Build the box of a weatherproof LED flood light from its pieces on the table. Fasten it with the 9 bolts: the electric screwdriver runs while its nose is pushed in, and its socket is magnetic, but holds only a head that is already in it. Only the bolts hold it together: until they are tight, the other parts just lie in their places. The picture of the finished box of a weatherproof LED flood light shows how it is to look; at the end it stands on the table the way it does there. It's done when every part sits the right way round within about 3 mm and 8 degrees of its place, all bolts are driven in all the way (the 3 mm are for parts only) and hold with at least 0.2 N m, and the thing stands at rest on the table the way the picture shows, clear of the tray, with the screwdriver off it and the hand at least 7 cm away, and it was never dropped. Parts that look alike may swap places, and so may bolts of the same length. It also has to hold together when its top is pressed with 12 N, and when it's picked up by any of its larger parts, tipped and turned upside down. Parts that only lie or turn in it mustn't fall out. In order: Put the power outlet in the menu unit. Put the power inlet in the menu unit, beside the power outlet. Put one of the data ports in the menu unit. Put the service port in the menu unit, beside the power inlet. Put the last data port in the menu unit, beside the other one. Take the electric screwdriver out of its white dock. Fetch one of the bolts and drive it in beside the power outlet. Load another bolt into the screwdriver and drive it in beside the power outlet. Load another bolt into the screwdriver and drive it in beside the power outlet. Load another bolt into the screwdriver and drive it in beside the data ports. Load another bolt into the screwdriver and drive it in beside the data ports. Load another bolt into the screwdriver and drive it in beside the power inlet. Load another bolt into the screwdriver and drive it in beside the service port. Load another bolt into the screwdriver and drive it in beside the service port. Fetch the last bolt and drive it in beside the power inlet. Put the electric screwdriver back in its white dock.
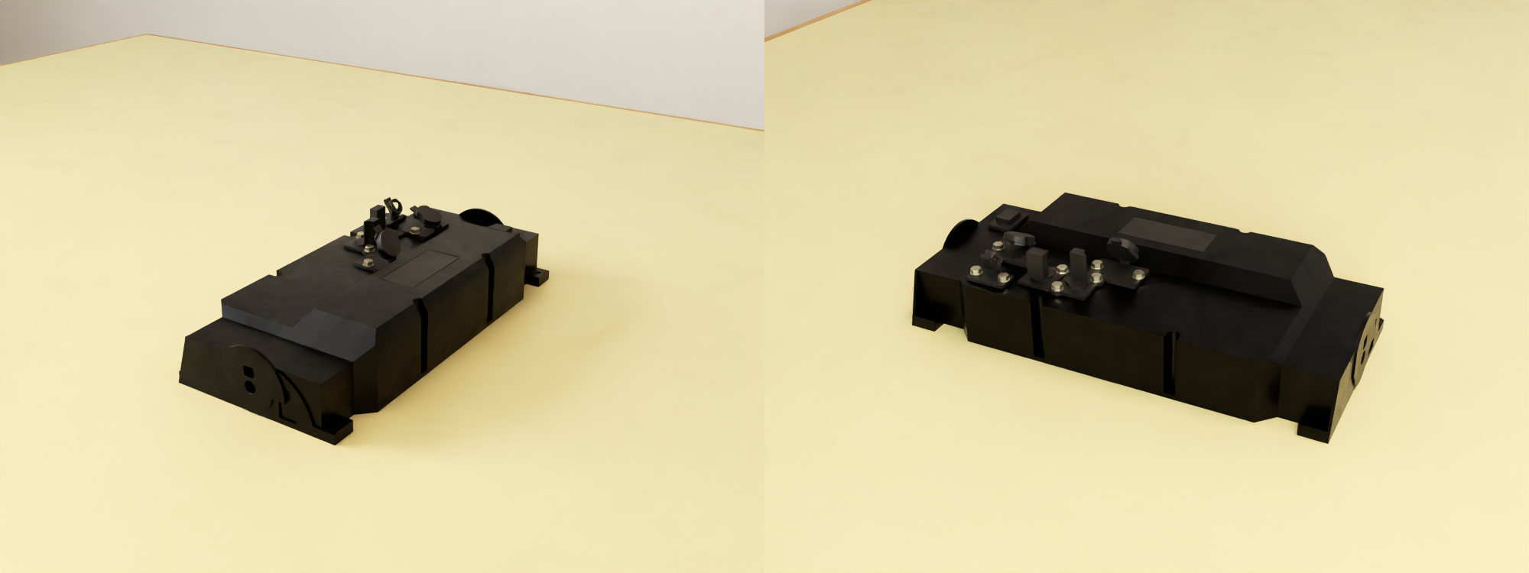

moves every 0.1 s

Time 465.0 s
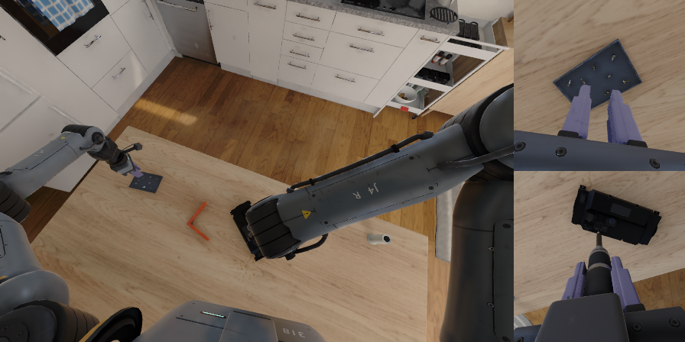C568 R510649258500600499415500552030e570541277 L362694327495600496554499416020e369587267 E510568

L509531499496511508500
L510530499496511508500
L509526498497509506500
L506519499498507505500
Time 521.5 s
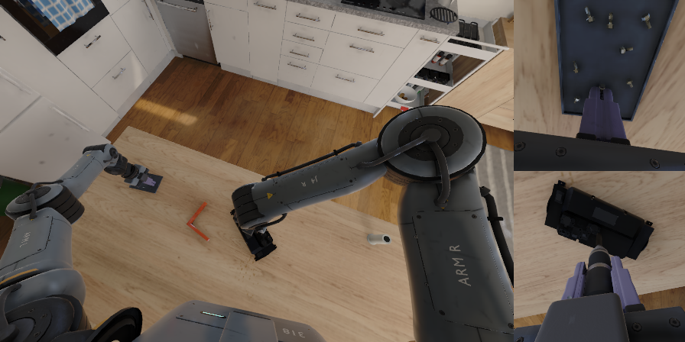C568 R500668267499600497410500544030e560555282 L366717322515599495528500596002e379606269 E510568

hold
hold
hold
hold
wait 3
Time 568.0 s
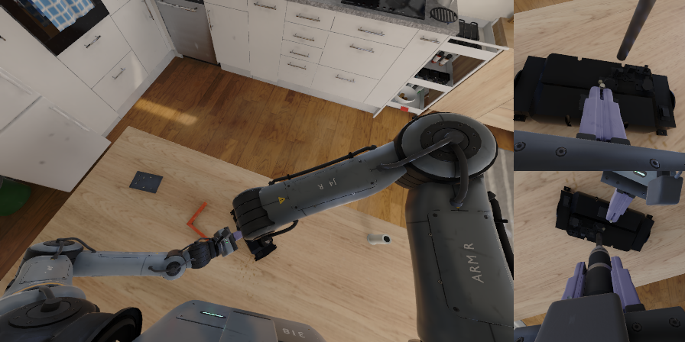C568 R503658262499600500415499553030e567558282 L491699261569562537547500412002e375623239 E510568

R503487494500504500500 L517494496506500487500
R502492496500502500500 L519498496507500486500
L520501497507500487500
R500498500 L518503499506500490500
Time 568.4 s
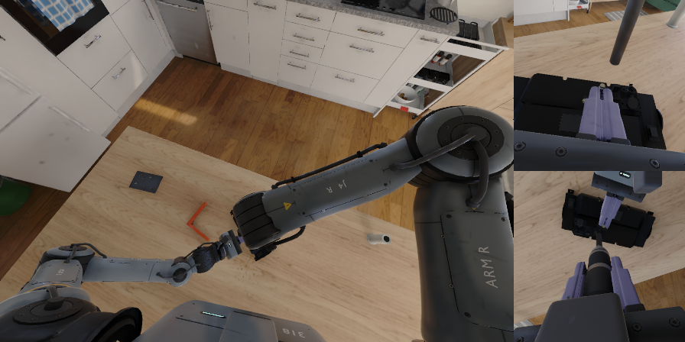C568 R504654260499600501418499557030e568555281 L499698259580543542547499412002e380629235 E510568

L512503502503500495500
L506502503
L502501502
L501501500500500500500
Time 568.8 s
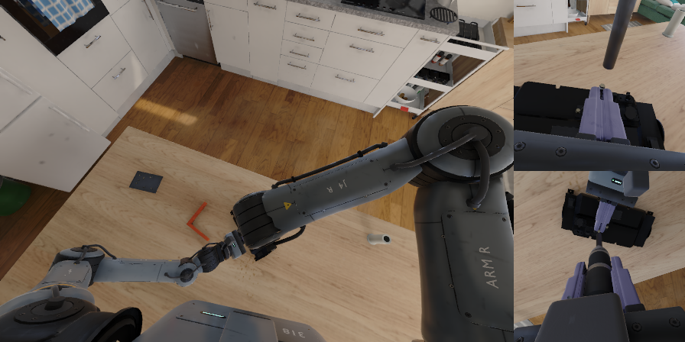C568 R504654261499600501418499557030e568555281 L502699260582538544547500412002e383632235 E510568

R500500500
hold
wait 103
L500499500
L500493500
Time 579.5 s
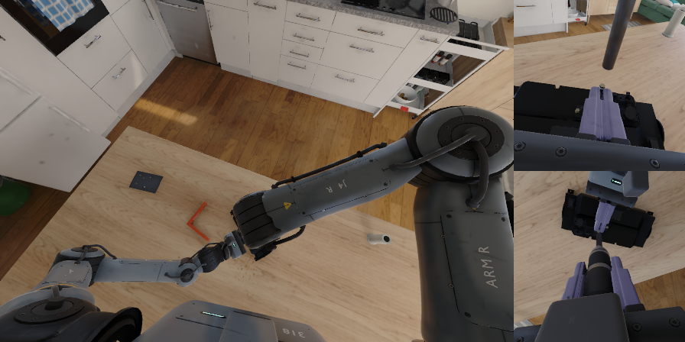C568 R504654261499600501418499557030e568555281 L503699260582538544547500412002e383632235 E510568

L499485500500500501500
L499480500
L499484500500500501500
L500492500
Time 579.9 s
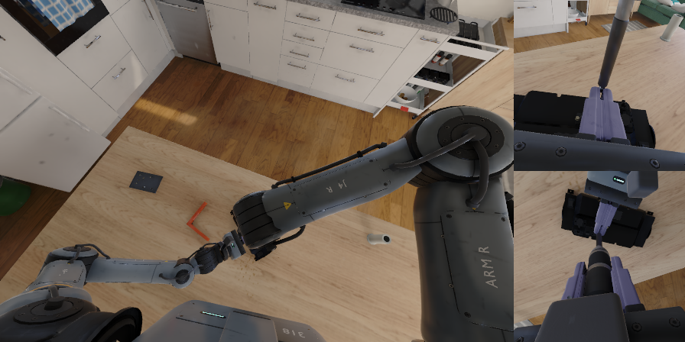C568 R504654261499600501418499557030e568555281 L502692260581539544547500412002e380630235 E510568

hold
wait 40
L500500500500500500515
L500500500500500500509
hold
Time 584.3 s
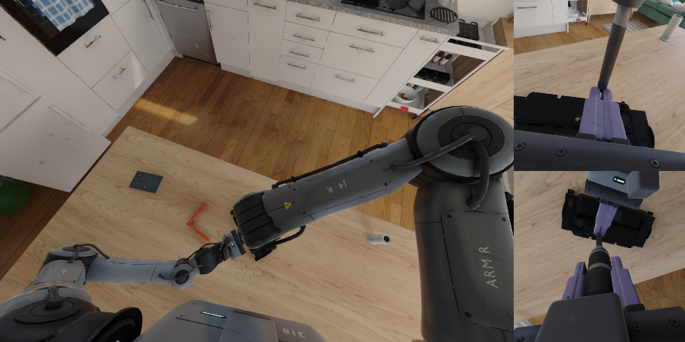C568 R504654261499600500418499557030e568555281 L502691260581539544547500412002e380630235 E510568

hold
hold
hold
hold
L498500499
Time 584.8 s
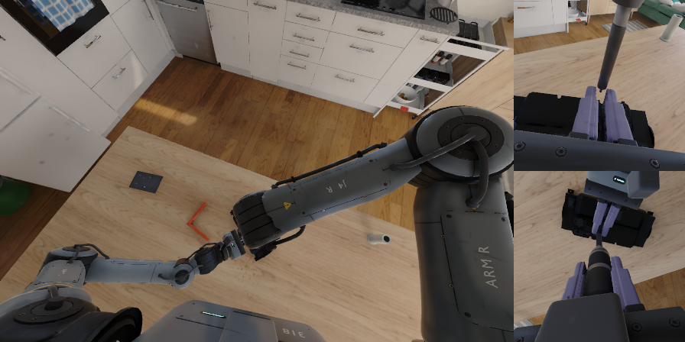C568 R504654261499600501418499557030e568555281 L502691260581539544547500412011e380630235 E510568

L494499498
L487499496499499500500
L480499496496498499500
R500502500 L474500499491495498500
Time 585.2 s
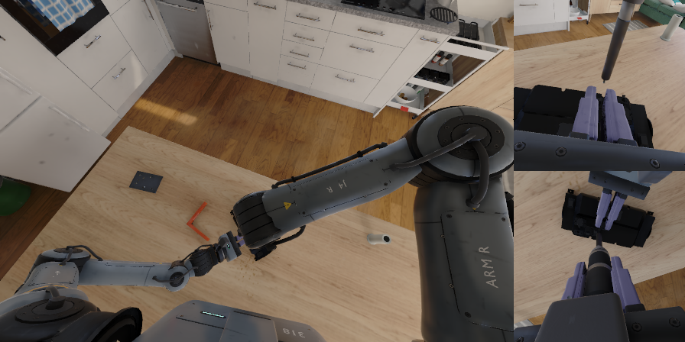C568 R504654261499600501418499557030e568555281 L497691258580540544549498413011e376626234 E510568

R501505500 L469501505486492496500
R501509499 L466503512480488495500
R501513499500500501500 L463503518475485493500
R502517499 L462504520473483493500
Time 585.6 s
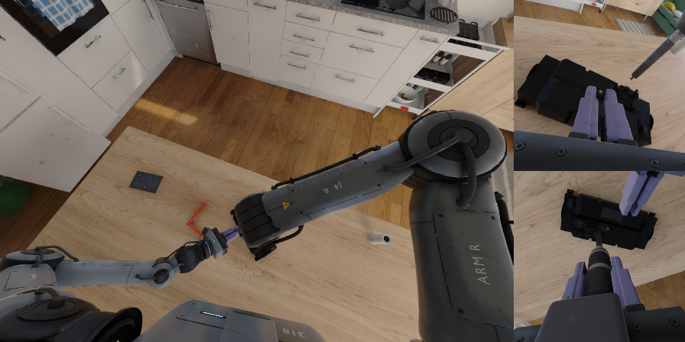C568 R505659260499600501418499557030e568558282 L482692263576547544561470427011e368616234 E510568

R503519499501500501500 L461506521473482493500
R503518499 L462506522474481493500
R502515500500500501500 L462506523474480493500
R501511500 L463505522476479493500
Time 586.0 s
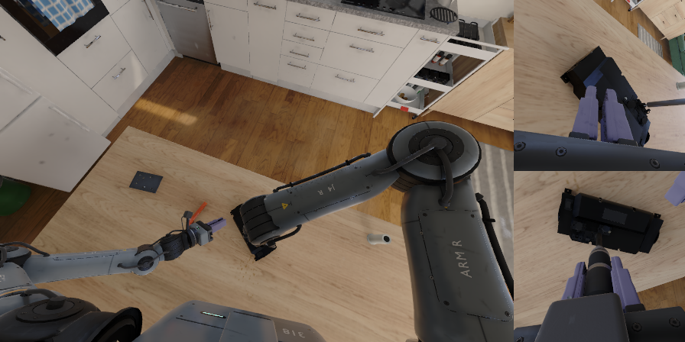C568 R506667260497600501418497557030e568564282 L465694272569558544572440466011e362604236 E510568

R500506500 L464505520477479493500
R500502500 L463505518477479493500
L460504520477477493500
L460505521478476493500
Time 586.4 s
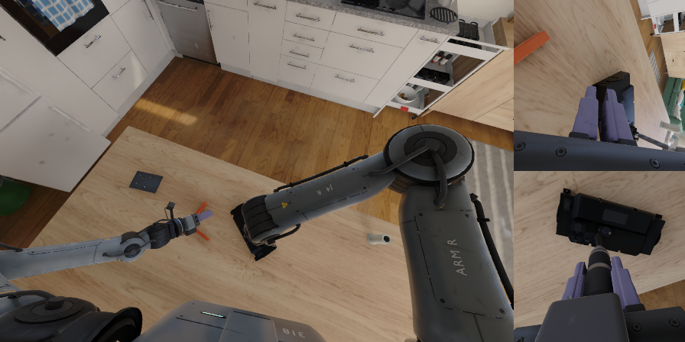C568 R506669260497600501418497557030e569566282 L451696280562565544570429506011e358594237 E510568

L461506521478475493500
L462506522479475493500
L461505522480474494500
L462505521481474494500
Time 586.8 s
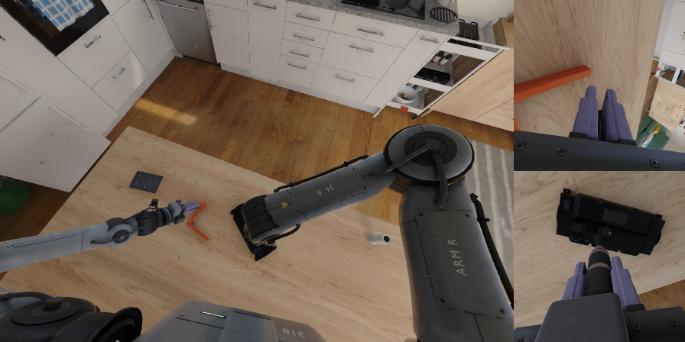C568 R506669260497600501418497557030e569566282 L431698291551575543547434558011e356587238 E510568

L464504520483475494500
L463505520483474494500
L461504521483472494500
L461504522484471494500
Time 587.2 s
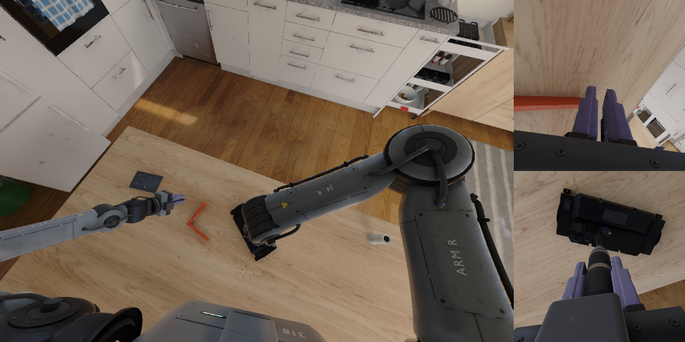C568 R506669260497600501418497557030e569566282 L417700299542581542517448584011e356583239 E510568

L461505521485471495500
L462504521486470495500
L462504521486469495500
L463504521488470495500
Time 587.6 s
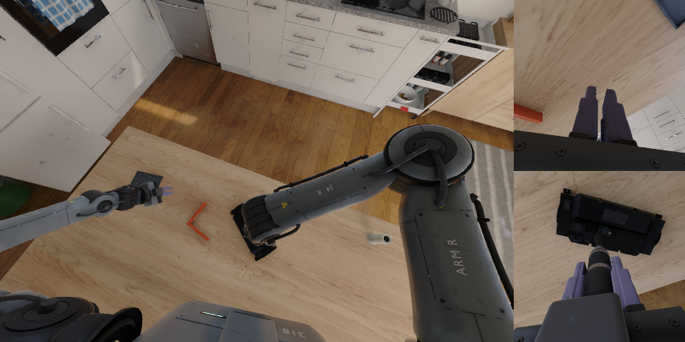C568 R506669260497600501418497557030e568566282 L398702309529587539467471590011e356583240 E510568

L464504520489471496500
L463503519490471496500
L461502520490469496500
L460503520491468496500
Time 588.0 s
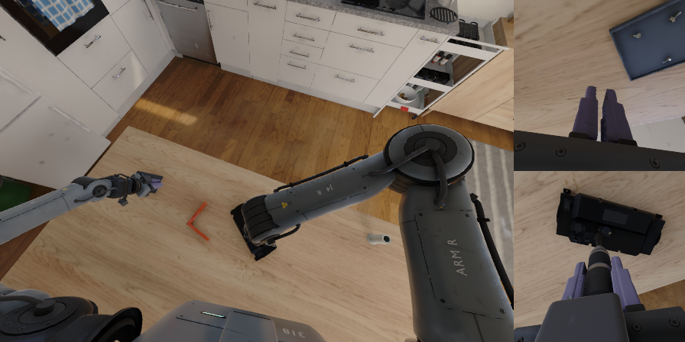C568 R506669260497600501418497557030e568566282 L381704318518592535429488569011e357586242 E510568

L461504521492468497500
L461504520493467497500
L461504520494467498500e508514514
Re499497500 L463505518495471499500
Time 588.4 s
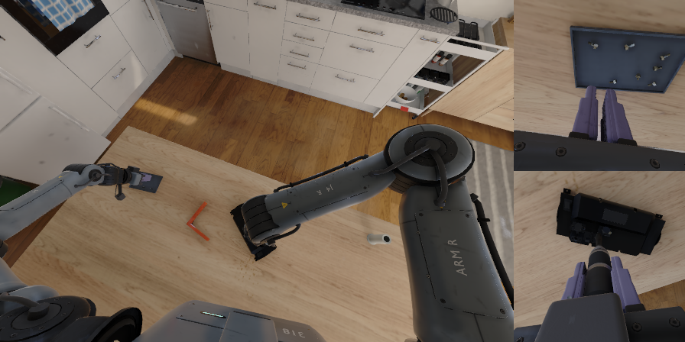C568 R506668260497600501418497557030e569566282 L364705327506595531404497527011e360593247 E510568

L469506517497475499500
L476509512498480499500
L484511508498486499500
L491509504499492500500
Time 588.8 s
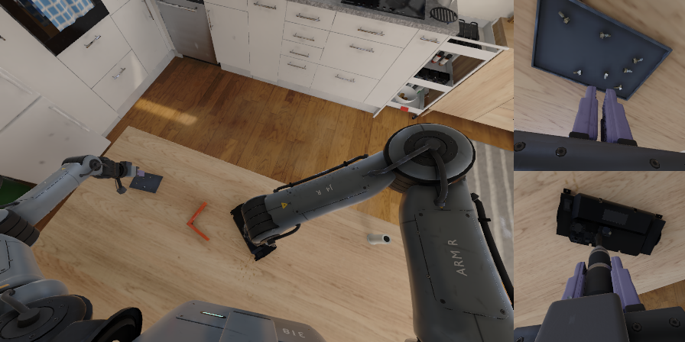C568 R506669260497600501418497557030e568565282 L353709332499596528400500496011e366600254 E510568

L497507502
L499505500
hold
hold
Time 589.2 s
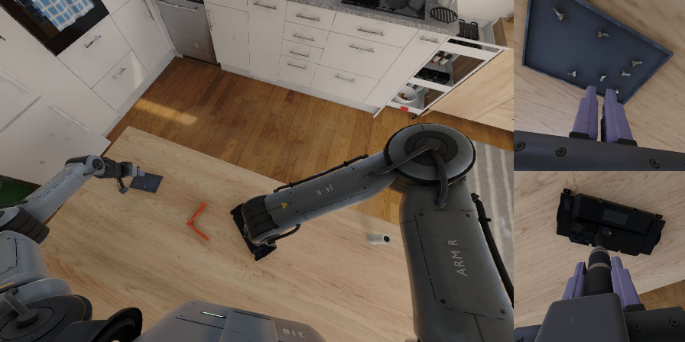C568 R506669260497600501418497557030e568565282 L352711333498596528400499494011e367601255 E510568

hold
hold
hold
hold
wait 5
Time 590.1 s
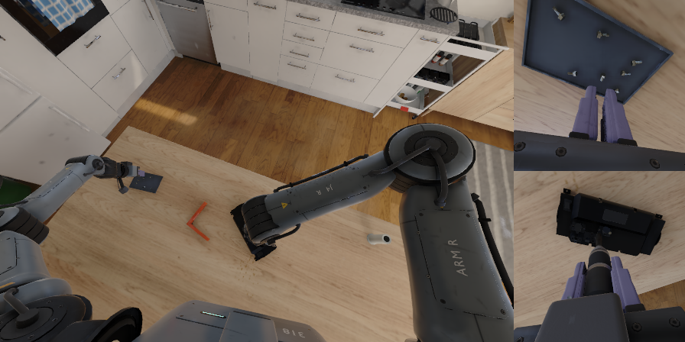C568 R506669260497600501418497557030e568565282 L352711333498596528400499494011e367601255 E510568

hold
hold
hold
hold
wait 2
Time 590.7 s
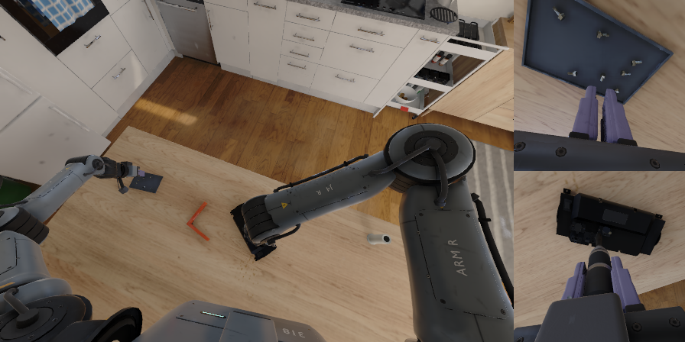C568 R506669260497600501418497557030e568565282 L352711333498596528400499494011e367601255 E510568

hold
hold
hold
hold
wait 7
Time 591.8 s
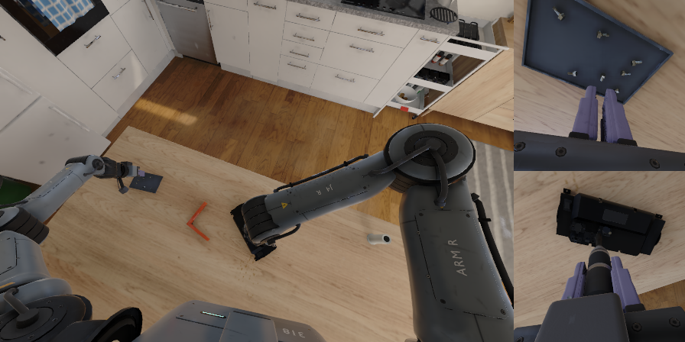C568 R506669260497600501418497557030e568565282 L352711333498596528400499494011e367601255 E510568

hold
hold
hold
hold
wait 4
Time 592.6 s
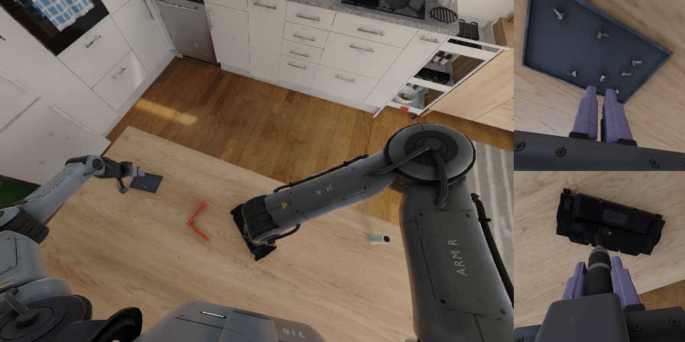C568 R506669260497600501418497557030e568565282 L352711333498596528400499494011e367601255 E510568

hold
hold
hold
hold
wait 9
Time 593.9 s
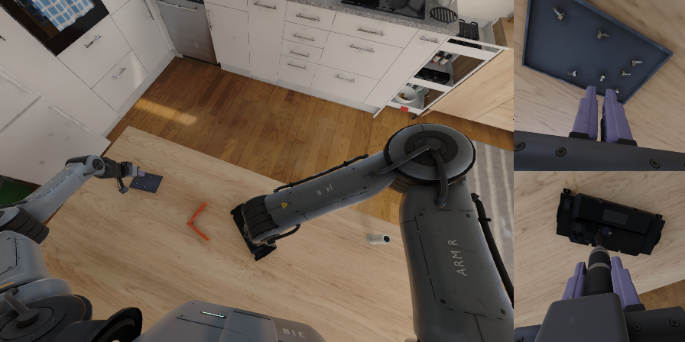C568 R506669260497600501418497557030e568565282 L352711333498596528400499494011e367601255 E510568

hold
hold
hold
hold
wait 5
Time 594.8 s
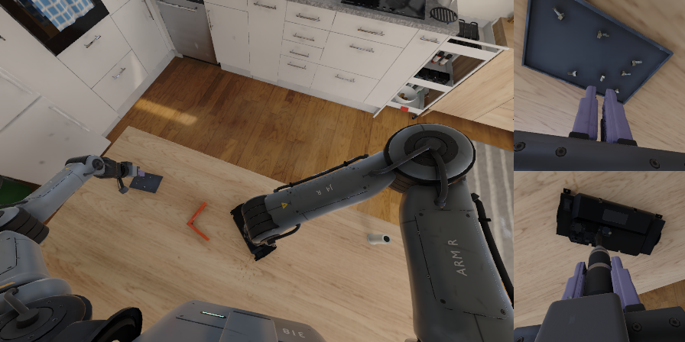C568 R506669260497600501418497557030e568565282 L352711333498596528400499494011e367601255 E510568

L500503500
L500511501500501501500
L500516501500502501500
L500512500
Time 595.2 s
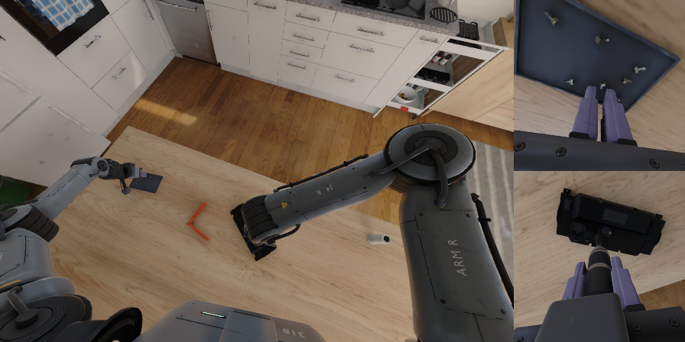C568 R506669260497600501418497557030e568565282 L352716333497596528400499496011e369604256 E510568

hold
hold
hold
hold
hold
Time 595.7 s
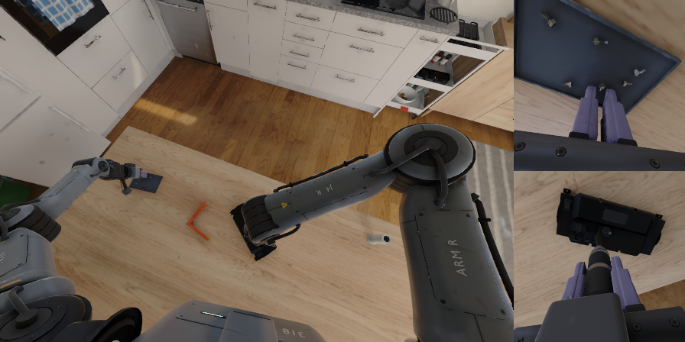C568 R506669260497600501418497557030e568565282 L352716333497596528400498496011e370605256 E510568

hold
hold
hold
hold
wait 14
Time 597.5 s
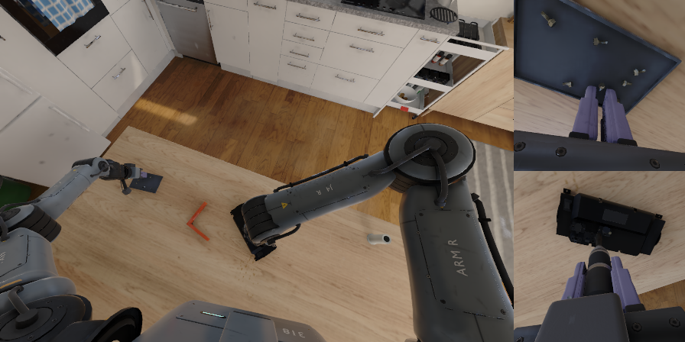C568 R506669260497600501418497557030e568565282 L352716333497596528400498496011e370605256 E510568

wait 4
L501501500
L501502500500500500497
L500502500500500500504
hold
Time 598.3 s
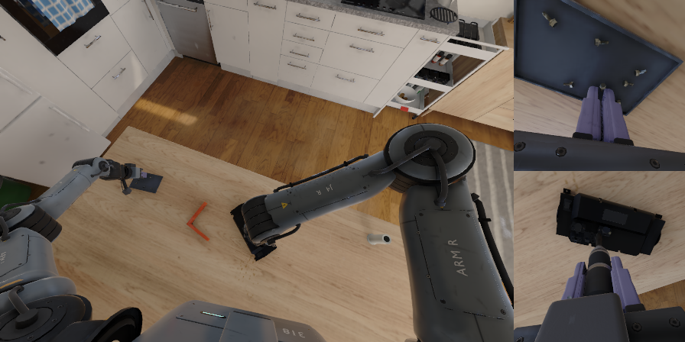C568 R506669260497600501418497557030e568565282 L352716333498596528400499496005e370605257 E510568

L500502500500500500504
L499502500500500501504
L499501500500500501504
hold
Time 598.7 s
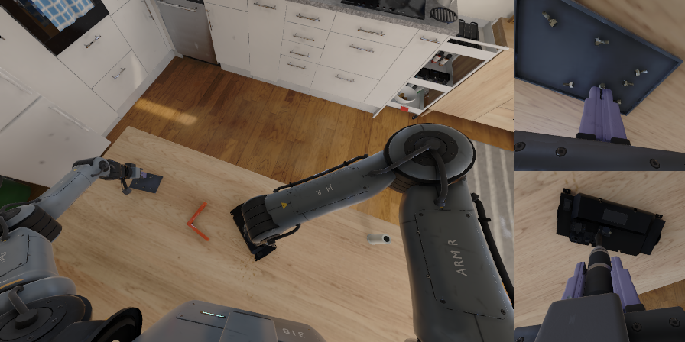C568 R506669260497600501418497557030e568565282 L352716333497596528400498496002e370605257 E510568

hold
hold
hold
hold
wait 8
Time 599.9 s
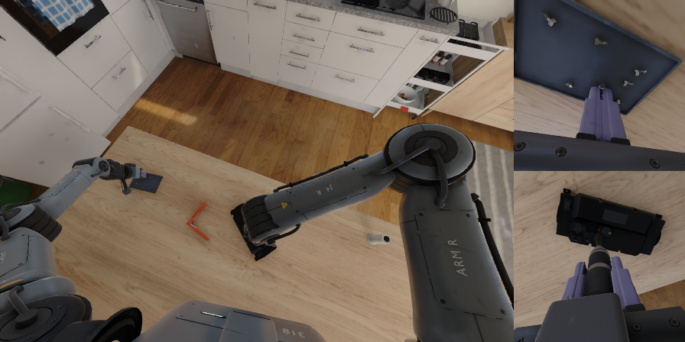C568 R506669260497600501418497557030e568565282 L352716333497596528400498496002e370605257 E510568

hold
hold
hold
hold
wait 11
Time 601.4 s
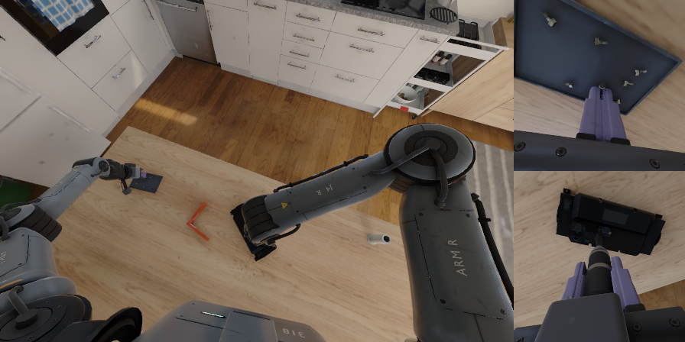C568 R506669260497600501418497557030e568565282 L352716333497596528400498496002e370605257 E510568

hold
hold
hold
hold
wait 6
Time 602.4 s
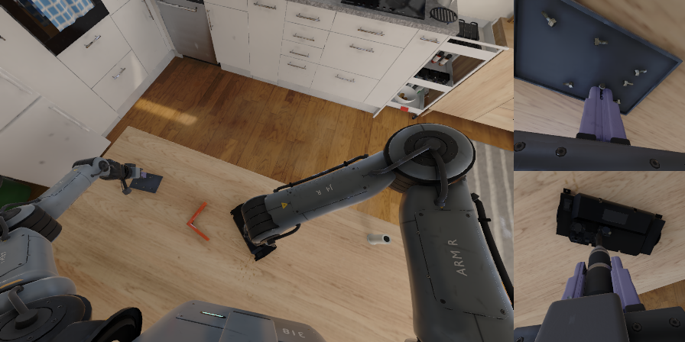C568 R506669260497600501418497557030e568565282 L352716333497596528400498496002e370605257 E510568

hold
hold
hold
hold
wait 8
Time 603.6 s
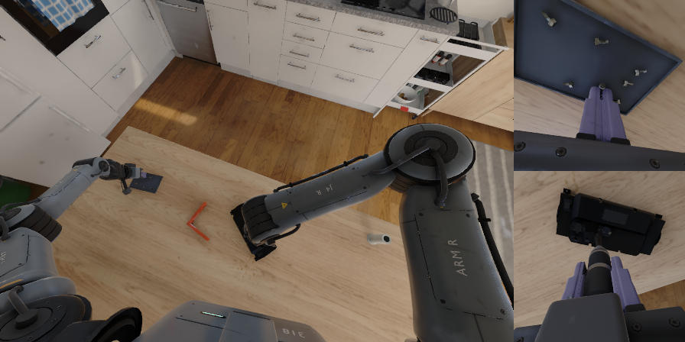C568 R506669260497600501418497557030e568565282 L352716333497596528400498496002e370605257 E510568

hold
hold
hold
hold
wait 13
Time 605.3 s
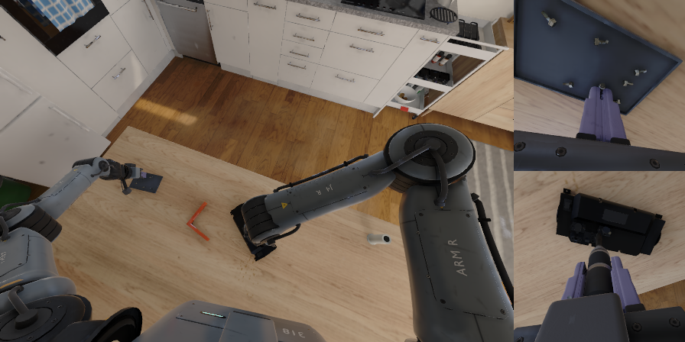C568 R506669260497600501418497557030e568565282 L352716333497596528400498496002e370605257 E510568

hold
hold
hold
hold
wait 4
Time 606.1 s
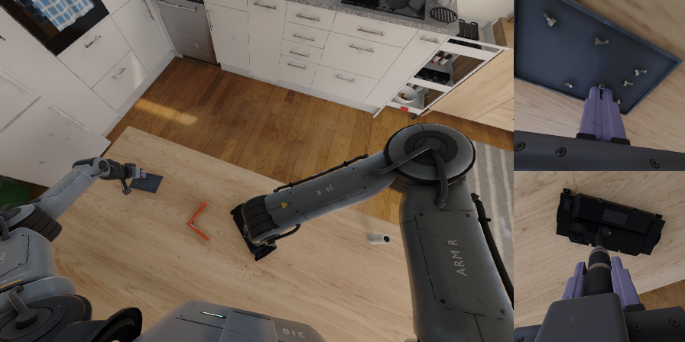C568 R506669260497600501418497557030e568565282 L352716333497596528400498496002e370605257 E510568

hold
hold
hold
hold
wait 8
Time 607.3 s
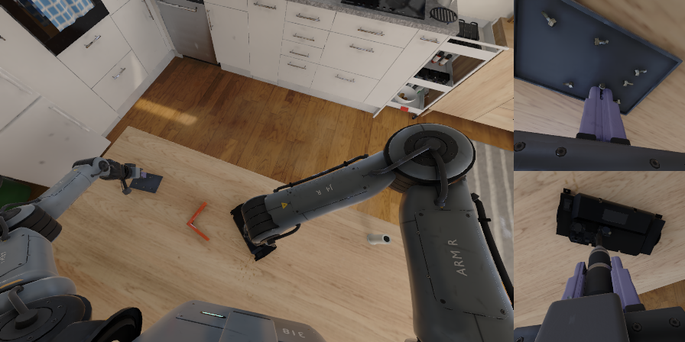C568 R506669260497600501418497557030e568565282 L352716333497596528400498496002e370605257 E510568

hold
hold
hold
hold
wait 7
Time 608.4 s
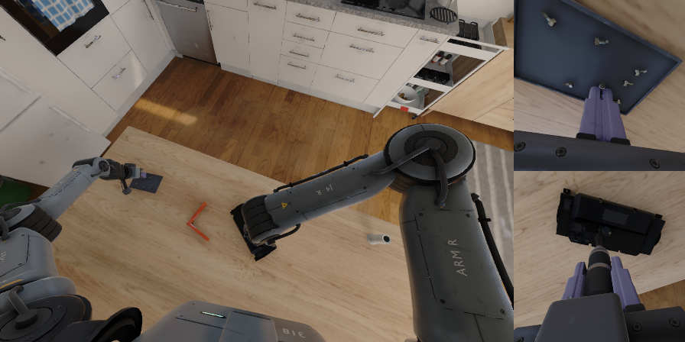C568 R506669260497600501418497557030e568565282 L352716333497596528400498496002e370605257 E510568

hold
hold
hold
hold
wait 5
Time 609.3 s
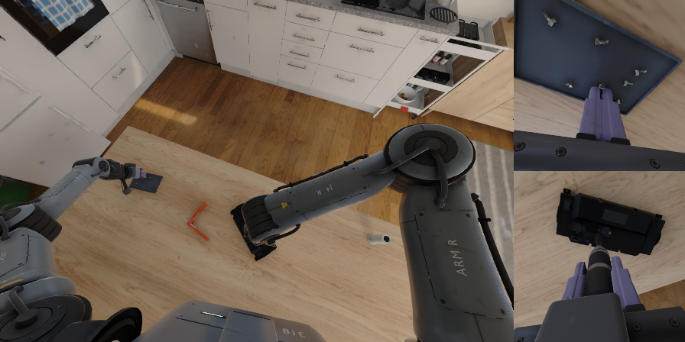C568 R506669260497600501418497557030e568565282 L352716333497596528400498496002e370605257 E510568

hold
hold
hold
hold
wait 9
